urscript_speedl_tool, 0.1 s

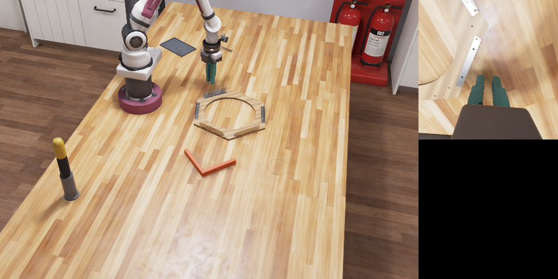R 28 1051 1546, 0 100 -1, -72 1 70, 12. Camera 1107, 1 66 75, 100 -2 0

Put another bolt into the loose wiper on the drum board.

speedl(in_tool([-0.047, 0.073, -0.003, -0.01, 0.02, -1.34]), a=5)
rq_move(207)
